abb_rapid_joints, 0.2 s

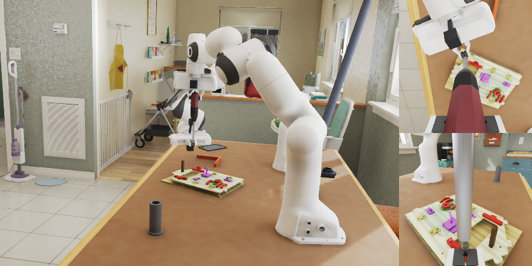R joints -26 40 25 119 57 84 29, 521 -185 129, -34 94 -9, 94 34 0, 2. L joints 13 39 54 74 -30 81 -25, 517 -175 357, 0 -1 -100, -100 0 0, 34. Camera 208 1623 590, 15 -96 -22, -99 -16 4
T_ROB_R: MoveAbsJ [-25.9,39.7,24.5,118.7,57.1,83.6,28.6], vmax, fine, tool0;
T_ROB_R: g_MoveTo 1.6;
T_ROB_L: MoveAbsJ [13.2,38.9,53.6,74.2,-30.4,81.0,-25.5], vmax, fine, tool0;
T_ROB_L: g_MoveTo 34.2;

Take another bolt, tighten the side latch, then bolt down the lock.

T_ROB_R: g_MoveTo 0.0;
T_ROB_L: MoveAbsJ [12.8,38.8,53.6,74.9,-30.4,80.4,-25.5], vmax, fine, tool0;
T_ROB_L: g_MoveTo 0.0;
